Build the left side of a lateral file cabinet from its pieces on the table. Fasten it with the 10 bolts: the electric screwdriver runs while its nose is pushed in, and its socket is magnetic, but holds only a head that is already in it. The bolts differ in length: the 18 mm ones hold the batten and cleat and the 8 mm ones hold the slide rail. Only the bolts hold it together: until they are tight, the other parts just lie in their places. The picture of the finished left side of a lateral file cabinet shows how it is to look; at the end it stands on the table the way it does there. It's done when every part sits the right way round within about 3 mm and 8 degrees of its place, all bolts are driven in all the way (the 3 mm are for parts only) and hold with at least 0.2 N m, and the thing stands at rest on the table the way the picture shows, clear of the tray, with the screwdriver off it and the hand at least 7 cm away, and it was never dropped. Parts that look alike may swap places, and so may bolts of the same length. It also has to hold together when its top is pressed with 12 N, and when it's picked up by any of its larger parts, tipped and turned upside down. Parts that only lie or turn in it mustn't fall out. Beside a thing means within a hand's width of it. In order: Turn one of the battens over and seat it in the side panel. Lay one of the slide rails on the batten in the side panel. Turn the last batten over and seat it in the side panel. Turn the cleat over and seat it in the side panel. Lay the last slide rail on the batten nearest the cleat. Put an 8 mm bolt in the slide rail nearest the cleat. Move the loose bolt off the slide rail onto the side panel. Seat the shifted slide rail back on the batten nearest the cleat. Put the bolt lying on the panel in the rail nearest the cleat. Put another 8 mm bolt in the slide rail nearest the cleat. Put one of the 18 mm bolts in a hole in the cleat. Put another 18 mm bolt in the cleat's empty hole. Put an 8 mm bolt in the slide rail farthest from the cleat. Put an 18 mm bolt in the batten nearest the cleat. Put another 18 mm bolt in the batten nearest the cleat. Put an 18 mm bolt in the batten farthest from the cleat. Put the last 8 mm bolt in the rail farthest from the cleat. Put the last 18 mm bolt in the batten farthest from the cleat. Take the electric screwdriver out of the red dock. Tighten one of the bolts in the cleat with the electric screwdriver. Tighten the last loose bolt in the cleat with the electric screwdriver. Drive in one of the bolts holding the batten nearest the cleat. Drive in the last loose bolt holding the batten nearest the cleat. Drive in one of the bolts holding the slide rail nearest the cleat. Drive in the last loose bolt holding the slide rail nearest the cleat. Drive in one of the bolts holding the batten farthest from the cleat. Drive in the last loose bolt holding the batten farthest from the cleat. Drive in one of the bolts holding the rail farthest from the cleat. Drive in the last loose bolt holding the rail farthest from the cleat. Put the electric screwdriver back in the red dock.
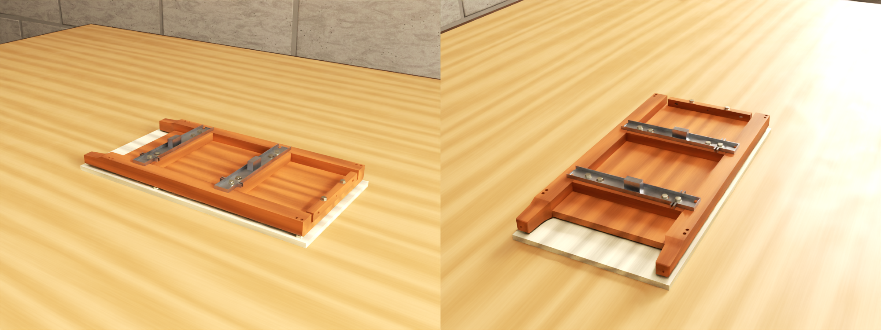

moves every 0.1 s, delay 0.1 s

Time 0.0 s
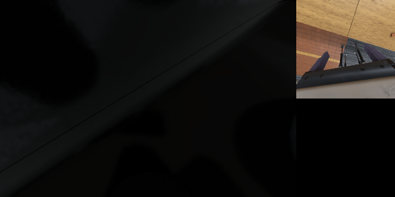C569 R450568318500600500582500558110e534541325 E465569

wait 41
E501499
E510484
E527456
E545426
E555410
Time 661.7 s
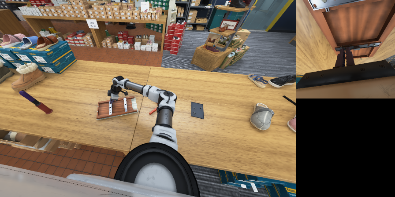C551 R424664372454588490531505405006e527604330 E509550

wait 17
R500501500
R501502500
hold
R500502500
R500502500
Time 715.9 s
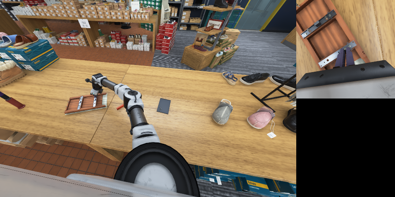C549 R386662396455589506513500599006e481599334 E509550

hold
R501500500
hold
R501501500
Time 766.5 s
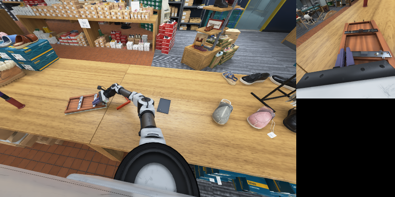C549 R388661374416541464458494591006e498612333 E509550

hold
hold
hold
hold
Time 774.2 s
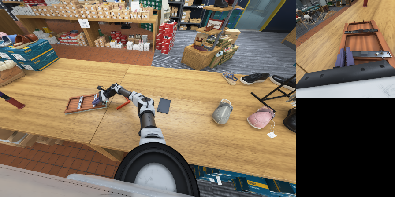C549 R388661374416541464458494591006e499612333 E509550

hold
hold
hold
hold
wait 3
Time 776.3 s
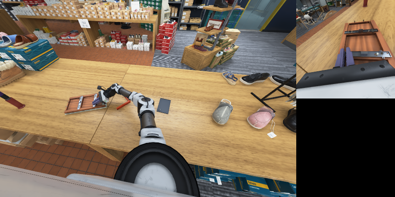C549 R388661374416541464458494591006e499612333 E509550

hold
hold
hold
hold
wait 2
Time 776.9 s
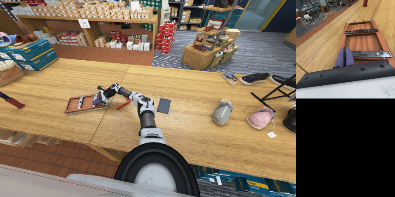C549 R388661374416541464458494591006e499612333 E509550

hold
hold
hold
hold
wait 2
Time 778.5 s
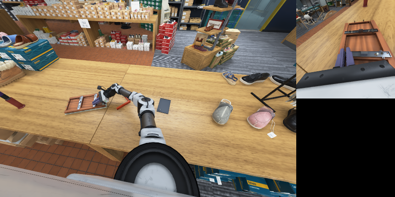C549 R388661374416541464458494591006e499612333 E509550

hold
hold
hold
hold
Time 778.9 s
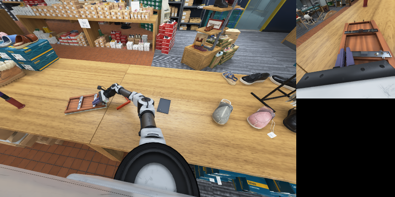C549 R388661374416541464458494591006e499612333 E509550

hold
hold
hold
hold
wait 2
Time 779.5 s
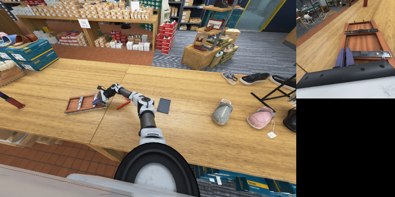C549 R388661374416541464458494591006e499612333 E509550

hold
hold
hold
hold
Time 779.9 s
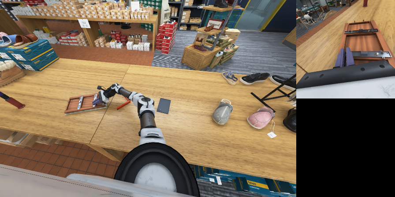C549 R388661374416541464458494591006e499612333 E509550

hold
hold
hold
hold
hold
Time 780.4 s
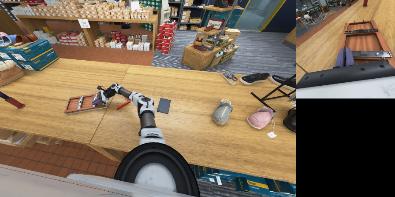C549 R388661374416541464458494591006e499612333 E509550

hold
hold
hold
hold
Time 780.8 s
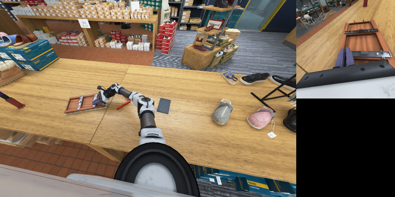C549 R388661374416541464458494591006e499612333 E509550

hold
hold
hold
hold
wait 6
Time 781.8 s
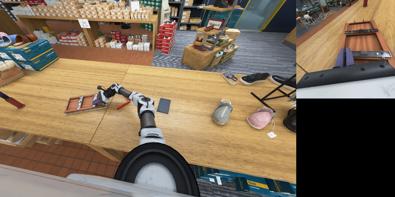C549 R388661374416541464458494591006e499612333 E509550

hold
hold
hold
hold
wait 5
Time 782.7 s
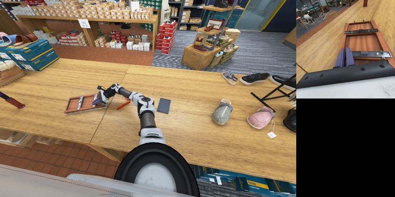C549 R388661374416541464458494591006e499612333 E509550

hold
hold
hold
R500500500
R500498500
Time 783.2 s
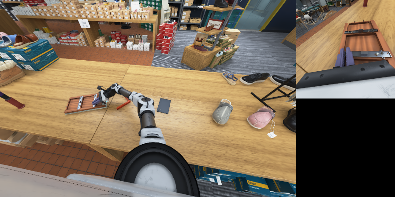C549 R388661374416541464458494591006e499612333 E509550

hold
hold
hold
hold
hold
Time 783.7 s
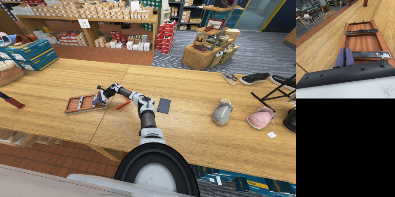C549 R388660374416541464458494591006e499611333 E509550

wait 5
R501501500
hold
R501501500
R501502500
hold
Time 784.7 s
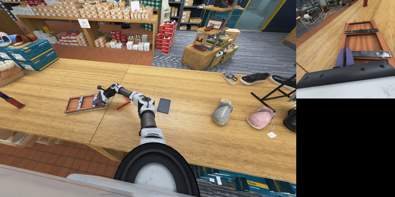C549 R389660374416541464458494591006e499611333 E509550

R500502500
hold
hold
hold
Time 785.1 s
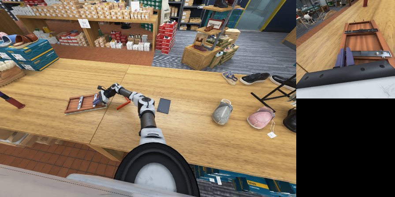C549 R389661374416541464458494591006e499612333 E509550

hold
hold
hold
hold
hold
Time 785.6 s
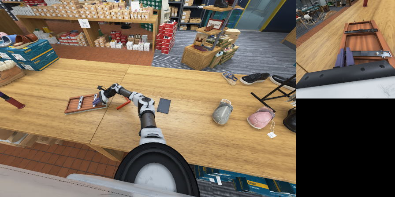C549 R389661374416541464458494591006e499612333 E509550

hold
hold
R500500499
R500499499
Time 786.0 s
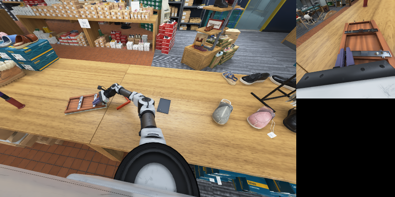C549 R389661374416541464458494591006e499612333 E509550

hold
R499499500
hold
hold
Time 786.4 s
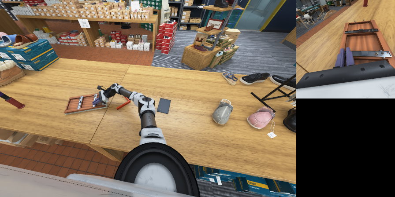C549 R389660374416541464458494591006e499611333 E509550

hold
hold
hold
hold
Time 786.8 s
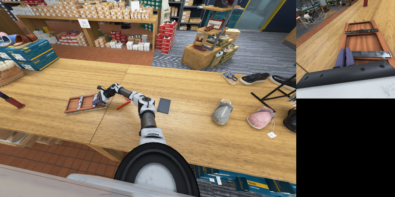C549 R388660374416541464458494591006e499611333 E509550

hold
hold
R500501500
R500502500
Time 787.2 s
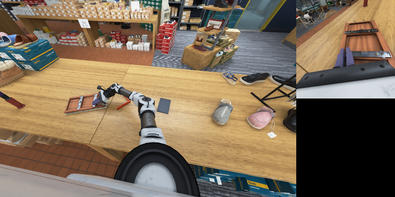C549 R388660374416541464458494591006e499611333 E509550

R500503500
R500503500
hold
hold
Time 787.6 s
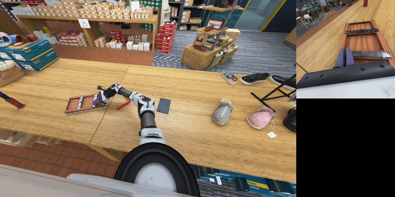C549 R388661374416541464458494591006e499612333 E509550

hold
hold
hold
hold
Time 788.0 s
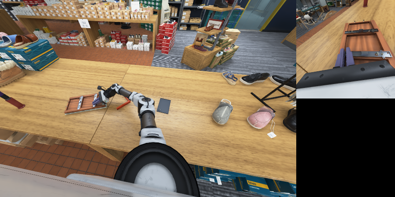C549 R388661374416540464458494591006e499612333 E509550

hold
hold
hold
hold
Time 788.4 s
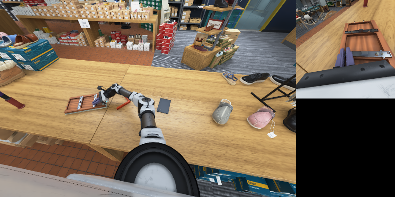C549 R388661374416540464458494591006e499612333 E509550

R500501500
R500500499
R500499499
R499499500
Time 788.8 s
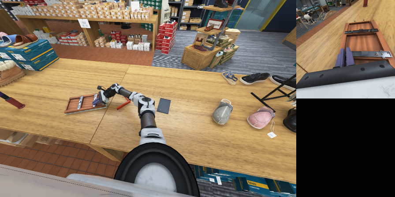C549 R388661374416541464458494591006e499612333 E509550

hold
hold
hold
hold
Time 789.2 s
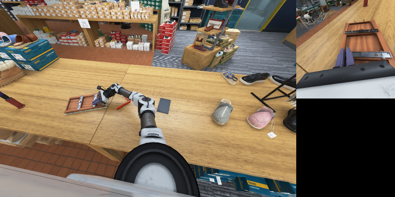C549 R388660374416541464458494591006e499611333 E509550

hold
hold
hold
hold
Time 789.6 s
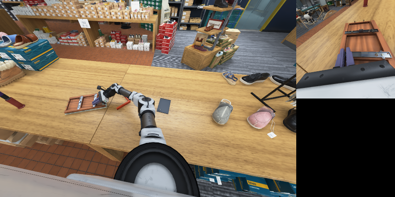C549 R388660374416541464458494591006e499611333 E509550

hold
R500501500
R500502500
R500503500
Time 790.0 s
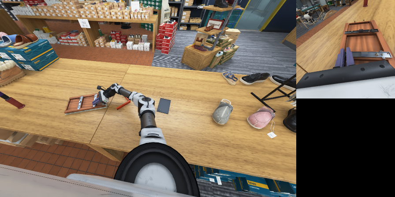C549 R388660374416541464458494591006e499611333 E509550

hold
hold
hold
hold
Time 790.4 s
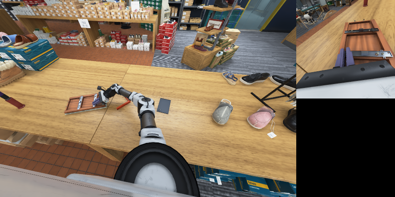C549 R388661374416541464458494591006e499612333 E509550

hold
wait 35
R500501500
hold
hold
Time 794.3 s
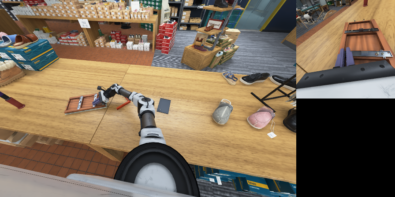C549 R388661374416541464458494591006e499612333 E509550

R500500500500500500515
R500500500500500500505
hold
hold
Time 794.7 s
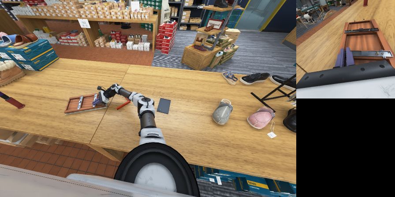C549 R388661374416541464458494591007e499612333 E509550

hold
hold
hold
hold
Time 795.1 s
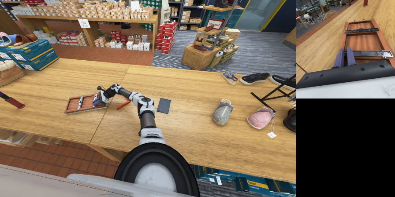C549 R388661374416541464458494591011e499612333 E509550

hold
hold
hold
hold
hold
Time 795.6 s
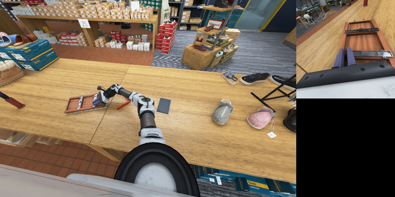C549 R388661374416541464458494591011e499612333 E509550

hold
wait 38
R500498500
R501494500
R505489499
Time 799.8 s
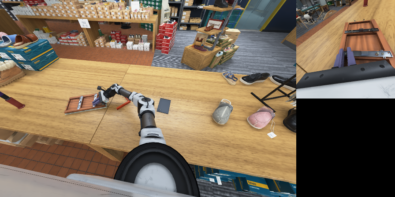C549 R388661374416541464458494591011e499612333 E509550

R511486499
R523488498500500499500
R535492497
R546495497500500498500
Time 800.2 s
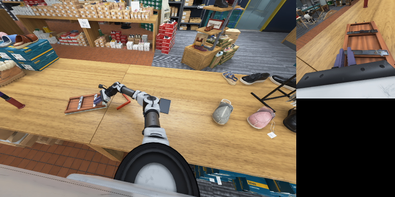C549 R395656373417542464458495591011e506610334 E509550

R551497497500499498500
R554498498500499498500e545500490
R555498498500499498500
R555497498500499498500
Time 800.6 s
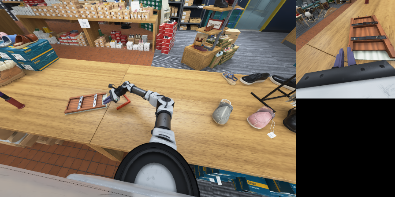C549 R416655372418544464458495591011e525609332 E509550

R555497497501499498500
R555497497500499498500
R555496496500499498500
R555496496500499498500
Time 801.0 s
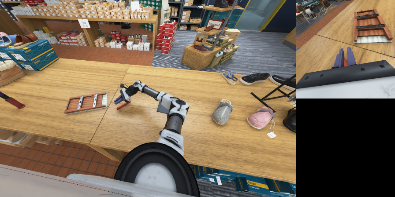C549 R438654371419547464458496590011e542608326 E509550

R555497495500499498500
R555499495500499498500
R554501494500499498500
R555502495500499498500
